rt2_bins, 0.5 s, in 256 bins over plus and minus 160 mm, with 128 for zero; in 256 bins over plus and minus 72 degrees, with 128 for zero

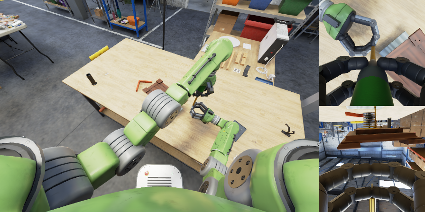R 505 -210 154, 57 82 0, -82 57 0, 0, tips 18 -6 130, 18 5 130, -18 7 130, -18 -7 130. L 504 -218 294, 0 -1 -100, 1 100 -1, 10, tips 19 13 129, 18 -12 130, -18 -10 130, -18 12 130. Base. Camera 104 -2 781, 54 1 -84, 1 -100 0

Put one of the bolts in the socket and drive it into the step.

0 128 128 128 128 128 128 255 128 128 128 128 128 128 128 128 128 128 128 128 128 130 128 128 128 128 255 128 128 128 128 128 128 128 128 128 128 128 128 128 128 128
